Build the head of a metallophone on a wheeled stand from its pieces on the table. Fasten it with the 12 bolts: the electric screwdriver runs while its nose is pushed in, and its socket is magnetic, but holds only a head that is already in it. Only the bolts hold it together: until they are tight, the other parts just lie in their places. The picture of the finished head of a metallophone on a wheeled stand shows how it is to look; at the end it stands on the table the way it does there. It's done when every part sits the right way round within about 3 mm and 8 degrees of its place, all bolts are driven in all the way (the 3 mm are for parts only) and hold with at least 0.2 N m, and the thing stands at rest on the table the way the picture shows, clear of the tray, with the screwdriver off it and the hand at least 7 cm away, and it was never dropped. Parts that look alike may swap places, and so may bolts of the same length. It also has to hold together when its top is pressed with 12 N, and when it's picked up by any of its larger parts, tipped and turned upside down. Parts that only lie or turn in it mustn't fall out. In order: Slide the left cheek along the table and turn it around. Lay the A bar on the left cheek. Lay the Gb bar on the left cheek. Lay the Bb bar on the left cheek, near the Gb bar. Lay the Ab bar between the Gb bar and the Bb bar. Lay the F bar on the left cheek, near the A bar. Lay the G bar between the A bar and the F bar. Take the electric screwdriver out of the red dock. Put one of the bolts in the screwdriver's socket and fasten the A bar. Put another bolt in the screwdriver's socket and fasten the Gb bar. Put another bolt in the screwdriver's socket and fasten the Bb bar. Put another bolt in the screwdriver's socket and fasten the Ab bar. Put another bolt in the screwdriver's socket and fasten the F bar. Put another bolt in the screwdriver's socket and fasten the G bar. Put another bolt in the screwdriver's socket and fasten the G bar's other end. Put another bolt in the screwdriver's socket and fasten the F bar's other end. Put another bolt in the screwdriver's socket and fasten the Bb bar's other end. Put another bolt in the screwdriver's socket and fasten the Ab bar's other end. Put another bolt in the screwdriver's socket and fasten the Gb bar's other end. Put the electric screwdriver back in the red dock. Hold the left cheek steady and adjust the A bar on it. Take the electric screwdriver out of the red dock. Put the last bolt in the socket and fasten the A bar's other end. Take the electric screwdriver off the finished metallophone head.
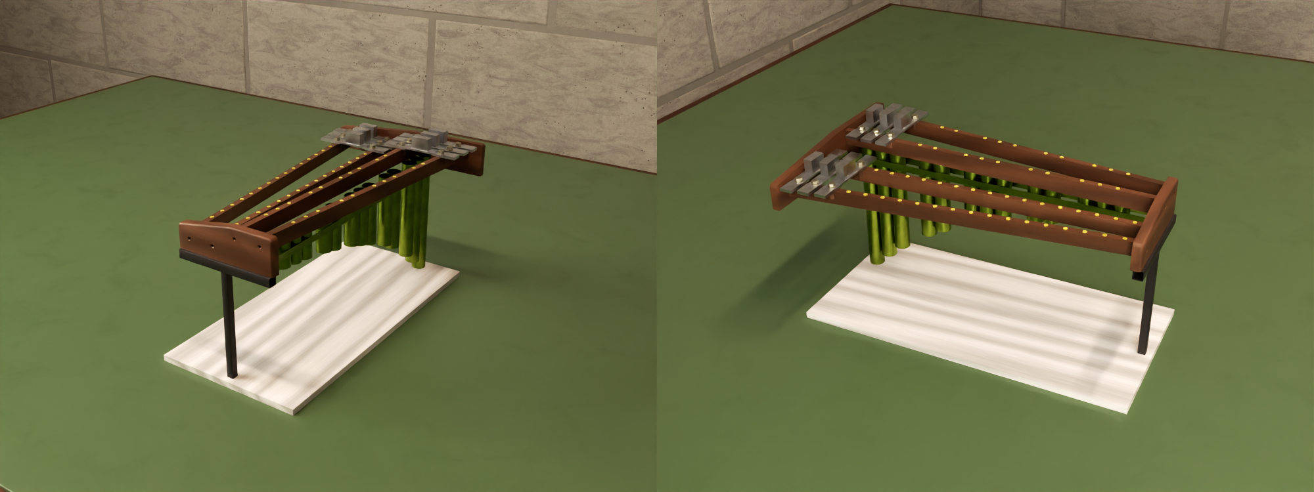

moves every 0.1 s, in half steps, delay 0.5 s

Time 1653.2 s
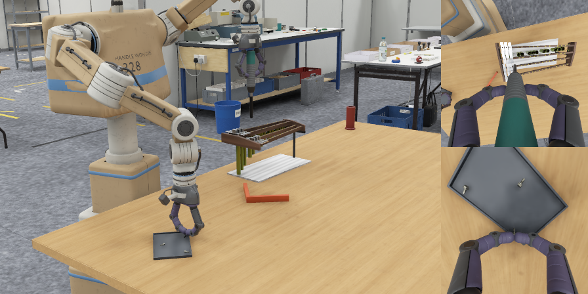C516 R478657598499600500427500568000t500492629i500506629e435553593 L529572726500600500576500565023t500522631i500481631e510490778

Ri500497499
Rt500499500i500500499
Rt500496501i500505501
Rt500493501i500508501
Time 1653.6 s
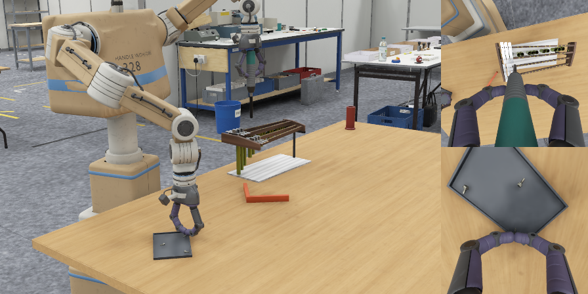C516 R478657598499600500427500568000t500492629i500506629e435553593 L529572726500600500576500565023t500522631i500481631e510490778

Ri500508502
Ri500507501
Ri500503501
Ri500501500
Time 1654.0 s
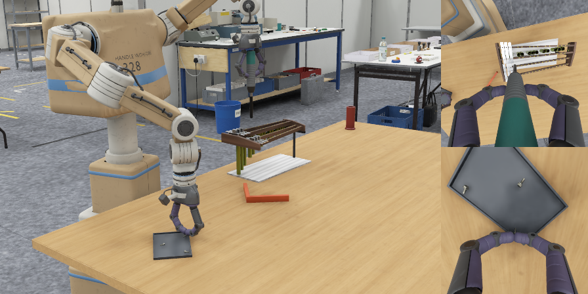C516 R478657598499600500427500568000t500491629i500507629e435553593 L529572726500600500576500565023t500522631i500481631e510490778

hold
hold
hold
hold
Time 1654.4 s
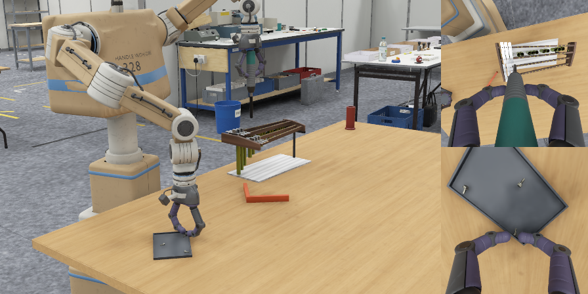C516 R478657598499600500427500568013t500485630i500515631e435553593 L529572726500600500576500565023t500522631i500481631e510490778

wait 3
R497492500t500501499i500498499
R492478497t500503499i500495498
R491472495t500504498
R491480498t500503499i500496498
Rt500499501i500502501
hold
Ri500503502
hold
